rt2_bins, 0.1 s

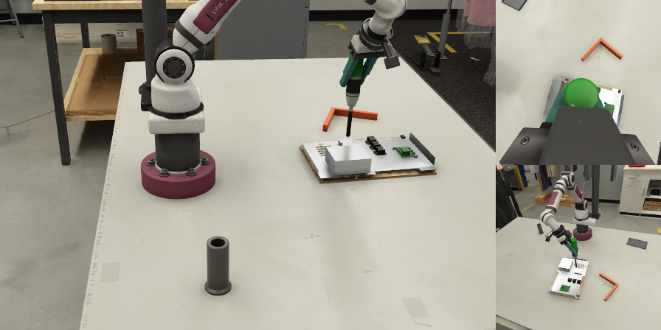R 418 104 958, -13 48 -87, 97 24 -1, 33. Camera 1 -1324 1496, 11 88 -47, 99 -11 2

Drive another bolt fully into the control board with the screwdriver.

0 143 128 129 128 128 125 179
